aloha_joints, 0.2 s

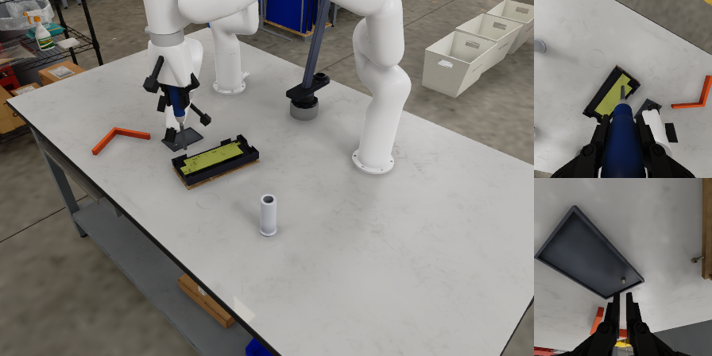R joints 33 7 -6 144 -39 28 -76, 445 -172 51, 24 -22 -95, 68 74 0, 8. L joints 30 16 9 89 -2 74 63, 501 -13 271, -1 -1 -100, 41 -91 1, 34. Camera 1011 800 818, -54 -52 -66, -70 72 0
[0.517, 0.285, 0.163, 1.560, -0.035, 1.300, 1.101, 0.38, 0.569, 0.128, -0.102, 2.507, -0.679, 0.484, -1.328, 0.09]

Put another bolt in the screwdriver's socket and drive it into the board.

[0.517, 0.285, 0.163, 1.557, -0.035, 1.303, 1.101, 0.00, 0.572, 0.129, -0.102, 2.506, -0.688, 0.486, -1.319, 0.10]
